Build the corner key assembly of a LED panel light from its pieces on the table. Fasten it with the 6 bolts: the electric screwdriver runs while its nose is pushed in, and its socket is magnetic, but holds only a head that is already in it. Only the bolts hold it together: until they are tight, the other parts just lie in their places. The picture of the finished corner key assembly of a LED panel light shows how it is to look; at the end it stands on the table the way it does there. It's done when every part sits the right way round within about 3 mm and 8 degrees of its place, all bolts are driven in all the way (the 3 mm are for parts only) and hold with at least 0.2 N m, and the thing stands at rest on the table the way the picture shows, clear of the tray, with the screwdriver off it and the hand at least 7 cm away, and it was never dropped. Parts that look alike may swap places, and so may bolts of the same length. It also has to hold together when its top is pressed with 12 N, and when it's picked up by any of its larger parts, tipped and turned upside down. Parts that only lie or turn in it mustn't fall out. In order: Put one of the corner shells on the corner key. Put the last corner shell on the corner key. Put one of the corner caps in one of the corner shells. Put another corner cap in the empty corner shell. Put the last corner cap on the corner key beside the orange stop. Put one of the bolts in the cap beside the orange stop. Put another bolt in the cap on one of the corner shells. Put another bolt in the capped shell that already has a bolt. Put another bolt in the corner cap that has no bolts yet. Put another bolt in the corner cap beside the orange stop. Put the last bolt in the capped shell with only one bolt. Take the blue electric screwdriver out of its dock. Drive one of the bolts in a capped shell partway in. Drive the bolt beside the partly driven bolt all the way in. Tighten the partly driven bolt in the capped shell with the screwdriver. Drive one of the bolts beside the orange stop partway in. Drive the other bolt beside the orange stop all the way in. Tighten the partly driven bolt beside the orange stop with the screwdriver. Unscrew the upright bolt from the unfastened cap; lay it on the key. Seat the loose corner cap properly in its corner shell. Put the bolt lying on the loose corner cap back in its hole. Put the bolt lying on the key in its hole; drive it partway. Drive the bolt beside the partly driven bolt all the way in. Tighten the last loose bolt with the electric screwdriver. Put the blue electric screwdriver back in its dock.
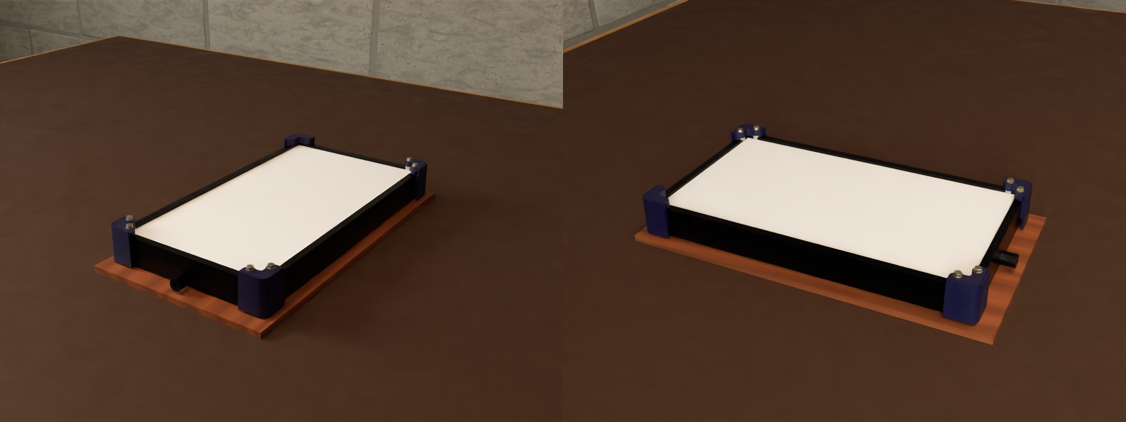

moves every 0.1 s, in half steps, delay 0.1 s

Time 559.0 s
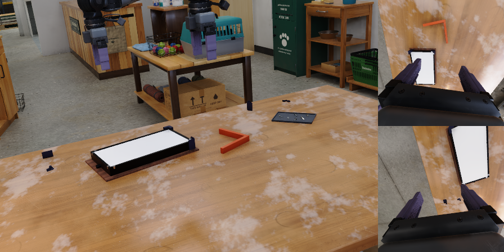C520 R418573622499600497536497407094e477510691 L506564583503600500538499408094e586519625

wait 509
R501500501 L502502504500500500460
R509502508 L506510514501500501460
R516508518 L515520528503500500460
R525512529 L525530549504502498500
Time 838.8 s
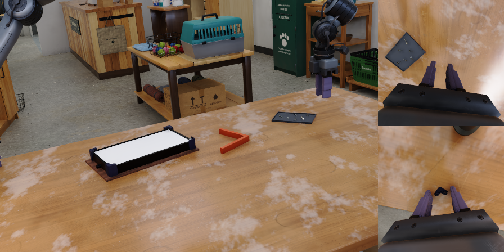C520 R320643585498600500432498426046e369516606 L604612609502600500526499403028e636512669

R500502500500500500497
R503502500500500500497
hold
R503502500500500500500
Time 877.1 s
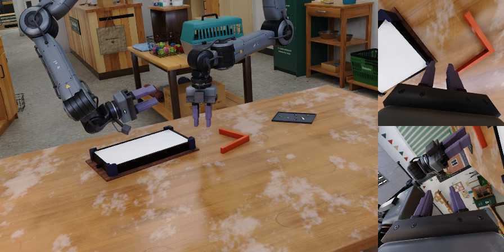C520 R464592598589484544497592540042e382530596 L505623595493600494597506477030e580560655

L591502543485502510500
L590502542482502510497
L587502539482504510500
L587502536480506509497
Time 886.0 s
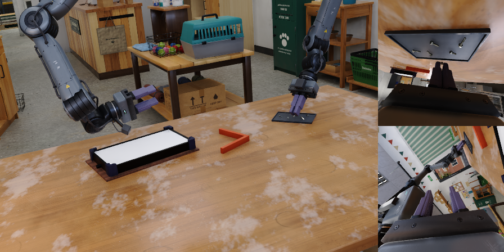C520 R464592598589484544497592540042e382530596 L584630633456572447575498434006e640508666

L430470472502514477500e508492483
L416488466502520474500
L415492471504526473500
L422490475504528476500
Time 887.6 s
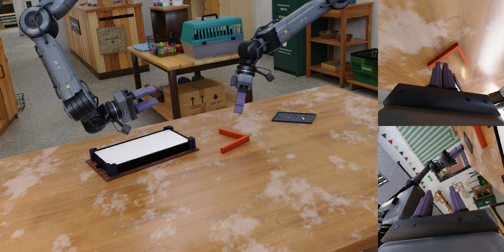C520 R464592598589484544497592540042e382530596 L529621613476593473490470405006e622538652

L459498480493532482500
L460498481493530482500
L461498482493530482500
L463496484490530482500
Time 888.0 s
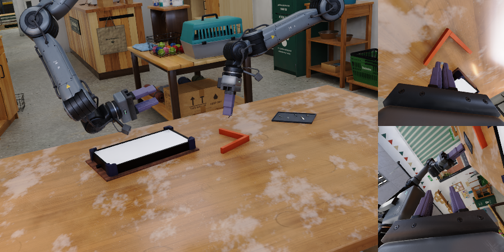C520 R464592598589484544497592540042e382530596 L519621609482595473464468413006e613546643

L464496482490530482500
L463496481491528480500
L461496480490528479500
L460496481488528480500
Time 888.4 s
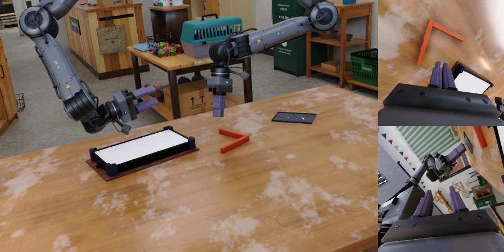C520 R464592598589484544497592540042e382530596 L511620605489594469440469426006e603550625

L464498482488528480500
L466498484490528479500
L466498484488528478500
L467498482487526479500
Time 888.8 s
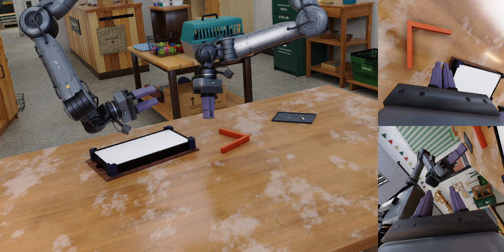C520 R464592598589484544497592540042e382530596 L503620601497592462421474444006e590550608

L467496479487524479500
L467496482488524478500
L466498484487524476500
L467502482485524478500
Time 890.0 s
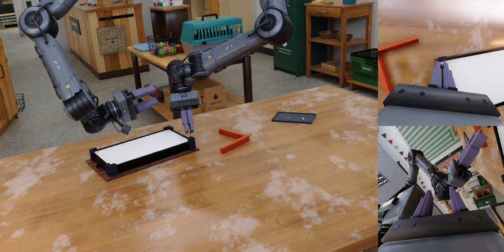C520 R464592598589484544497592540042e382530596 L488628593509580441402497481006e562550599

L499504501
L499502501
hold
hold
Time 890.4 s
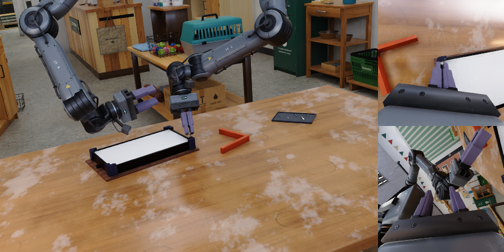C520 R464592598589484544497592540042e382530596 L488629593509580441402497481006e562550599

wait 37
L500502500
hold
L499504499
L499504499
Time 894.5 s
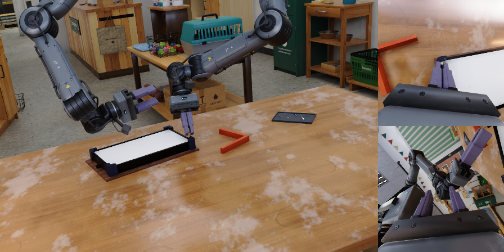C520 R464592598589484544497592540042e382530596 L487629593509580441402497481006e562550599

hold
L500502500
hold
L500504500
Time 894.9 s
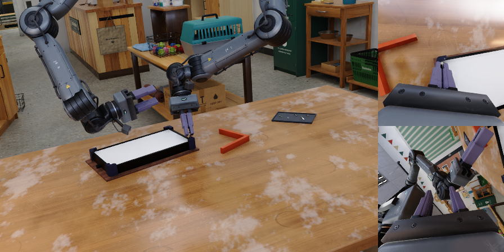C520 R464592598589484544497592540042e382530596 L487630593509580441402497481006e561550600

L500504500
L500504500
hold
hold
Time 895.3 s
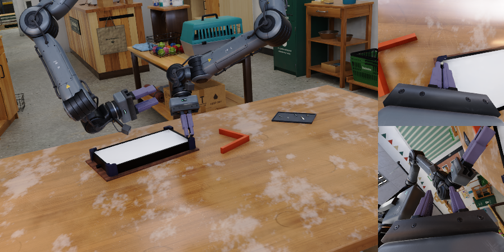C520 R464592598589484544497592540042e382530596 L487631593509580441402497481006e561550600

hold
hold
hold
hold
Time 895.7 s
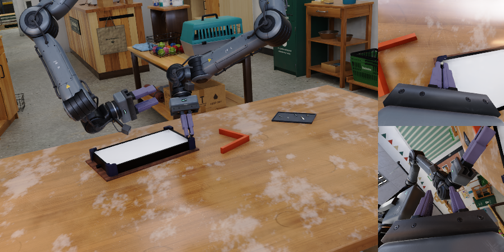C520 R464592598589484544497592540042e382530596 L487631593509580441402497481006e561550600

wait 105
L500500500500500500514
L500500500500500500506
hold
hold
hold
hold
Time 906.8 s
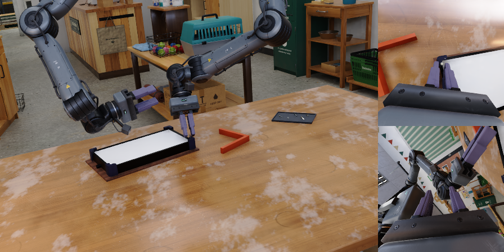C520 R464592598589484544497592540042e382530596 L487631593509580441402497481012e561550600

hold
L500490500
L499476501
L497458500
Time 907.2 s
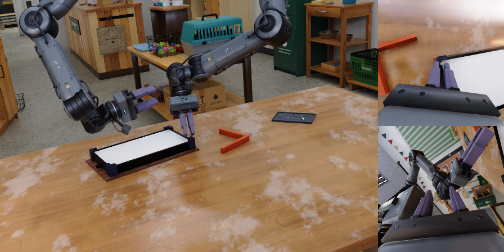C520 R464592598589484544497592540042e382530596 L487629593509580441402497481012e561550600

L497444500
L499438499
L500438500
L501452501
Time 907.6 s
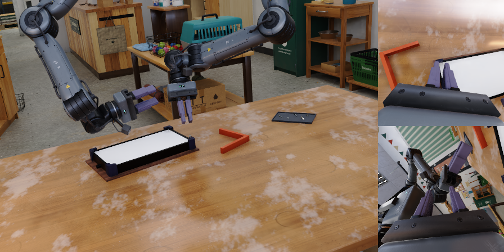C520 R464592598589484544497592540042e382530596 L487615593509580441402497481012e564547595

L501470499
L501484499
hold
hold
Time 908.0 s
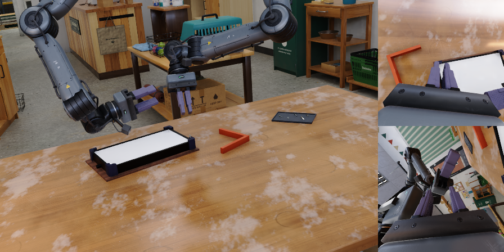C520 R464592598589484544497592540042e382530596 L487611593509580441402497481012e565546594

hold
hold
hold
B499500496
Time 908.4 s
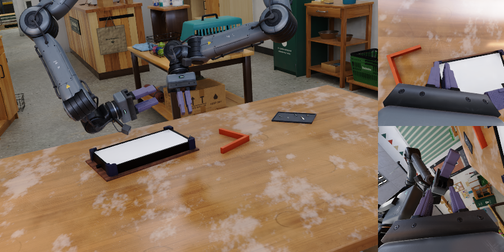C520 R464592598589484544497592540042e382530596 L487611593509580441402497481012e564546594

B498501486
B496502474
L499500501 B494504462
B492505451
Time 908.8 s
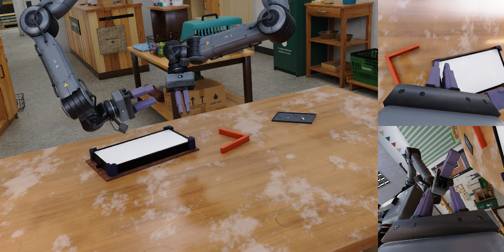C520 R462592603592484537499592540042e379530606 L484611596505580440401497488012e561546591

B491505442
B490506435
B489506430
B488507426
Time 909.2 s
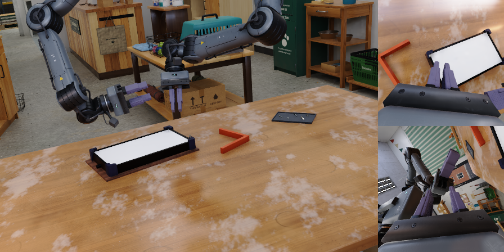C520 R456592616597484518507592539042e376530635 L477611605493580440400497508012e551546585

B488507424
B489507425
B489506429
B490506434
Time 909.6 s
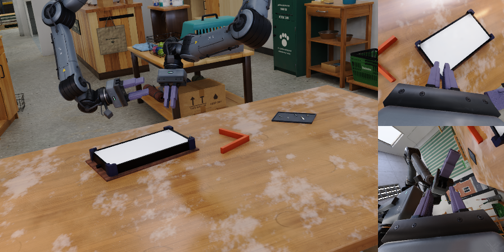C520 R453592632599484496516592537042e380530670 L471611617480580443405497530012e539546580

B491506441
B492505449
B493503459
B495502470
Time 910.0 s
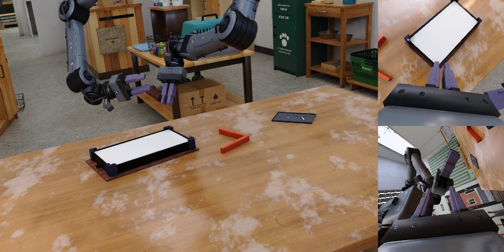C520 R454592644597484480522592534042e387530693 L469611626471580447411497545012e530546579

B497501483
hold
hold
hold
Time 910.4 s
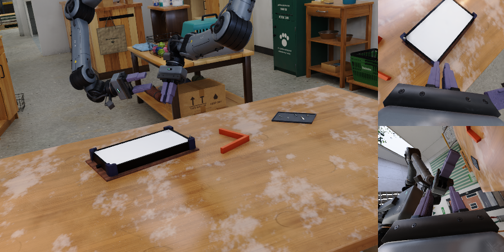C520 R454592646596484477523592533042e389530697 L468611628469580448412497548012e528546579

hold
hold
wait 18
L507506498503502500500
L520514497506504500500
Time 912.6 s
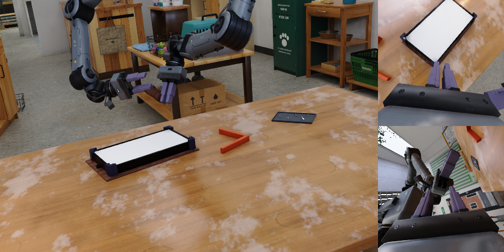C520 R454592646596484477523592533042e389530697 L468611628469580449412497548012e529546578

L540526496510506501500
L561538497517508500500
L576546496523508497500
L586550497524508495500
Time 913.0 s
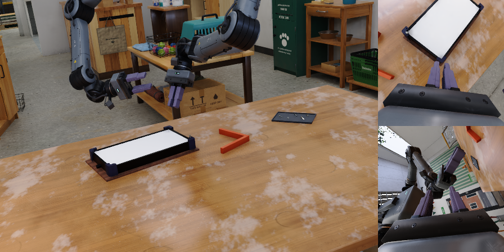C520 R454592646596484477523592533042e389530697 L479617627467585459415492552012e540546571

L591548501528506494500
L593542504531504494500
L598536505531504491500
L599528506532502489500e649490504
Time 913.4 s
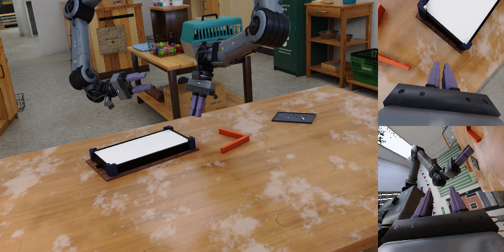C520 R454592646596484477523592533042e389530697 L499627628470593479416485553012e563544566

L601522511531498488500
L601520516532496487500
L595516516532496487500
L594510515532494487500
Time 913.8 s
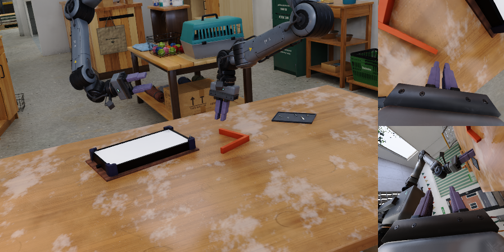C520 R454592646596484477523592533042e389530697 L521632630479598502414481547012e591539569

L594504515531492485500
L592502516531492482500
L590498519531490482500
L585494521529490484500
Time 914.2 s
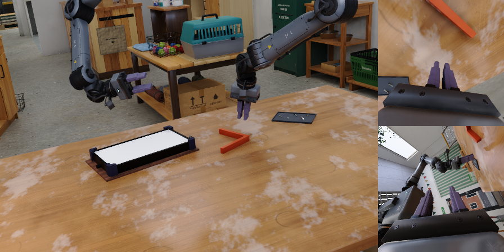C520 R454592646596484477523592533042e389530697 L541633633490596525409481537012e604531569

L584490522529488484500
L581486520528488482500
L580482518528488482500e524466492
L577482521528486482500
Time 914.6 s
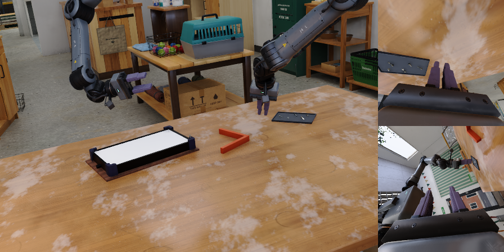C520 R454592646596484477523592533042e389530697 L558630637498591542405485526012e609525569

L573482520526484481500
L570482517525484483500
L558500512522486485500
L538530509517492488500
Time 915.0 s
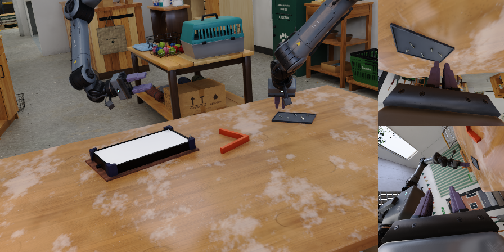C520 R454592646596484477523592533042e389530697 L574626641503580560401495513012e615519568

L516542507508496494500
L503536503503498497500
L503524500
L500514500
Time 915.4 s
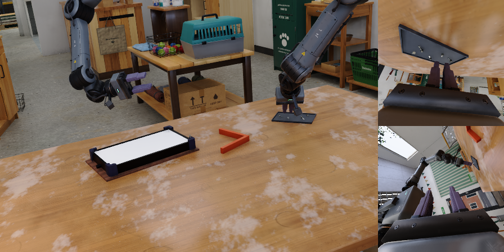C520 R454592646596484477523592533042e389530697 L579634643505575566400500508012e612524570

L500508500
L499506499
hold
hold
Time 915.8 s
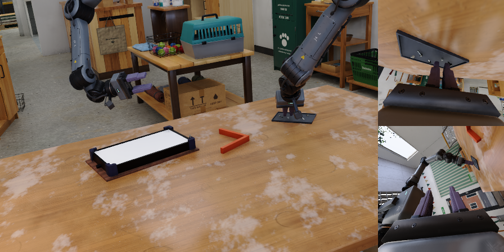C520 R454592646596484477523592533042e389530697 L579636643505575566400500508012e611525570

L500500500
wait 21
L500502500
L500508500
L501510501
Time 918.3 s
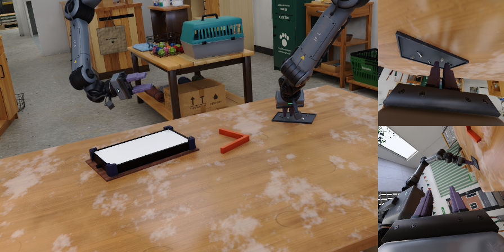C520 R454592646596484477523592533042e389530697 L579637643505575566400500508012e611525570

L501508501
L501506499
L500506500
hold
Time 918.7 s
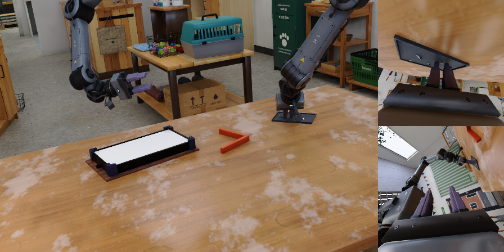C520 R454592646596484477523592533042e389530697 L579638643505575566400500508012e610526570

hold
L501500499500500500497
hold
L500500500
L500500500500500500508
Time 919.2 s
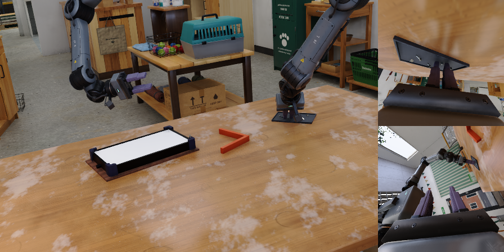C520 R454592646596484477523592533042e389530697 L579638643505575566400499508009e610526570

L501500501500500500497
hold
hold
hold
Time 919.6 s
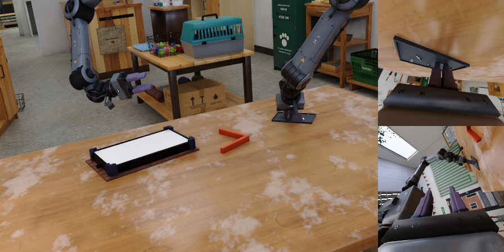C520 R454592646596484477523592533042e389530697 L580638643505575566400499508007e610526571

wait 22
L500500500500500500497
L499486499
L500470497500500500504
L491450492500502503500
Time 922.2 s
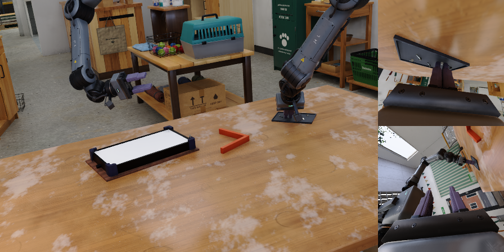C520 R454592646596484477523592533042e389530697 L579636643505575566400499508006e612524570

L477436489499504507500
L446446481495508514500
L416468472492512520500
L399482464489514523500e468510475
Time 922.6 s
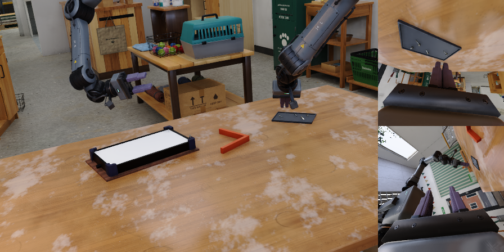C520 R454592646596484477523592533042e389530697 L571625639502577563401492512006e613519567

L396488461489516523500
L400490462489516523500
L405492467488516524500
L406492468486516523500
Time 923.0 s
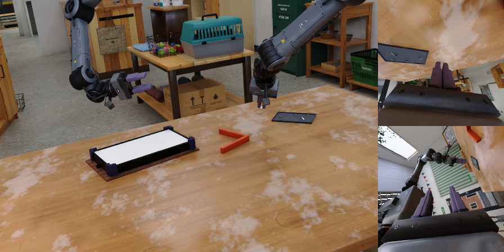C520 R454592646596484477523592533042e389530697 L549622631495582557406476526006e605523562

L405490469486518523500
L405490467486518523500
L404494464486518523500
L403496462484518523500
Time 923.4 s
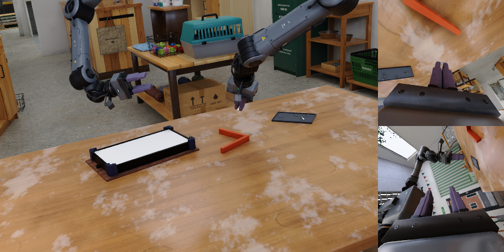C520 R454592646596484477523592533042e389530697 L528620624487586549416464541006e594527558

L402496464484518523500
L399494464482518522500
L395490463482520522500e430508480
L397488463482520522500
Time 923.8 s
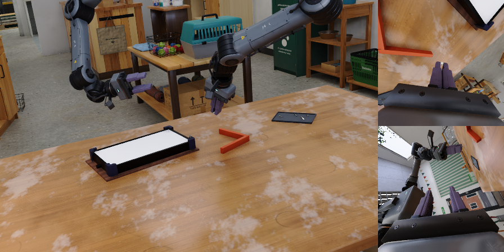C520 R454592646596484477523592533042e389530697 L506618616479589540430457557006e580530555

L402490461482520522500
L402494464482520522500
L400494465481520520500
L397496463479520522500
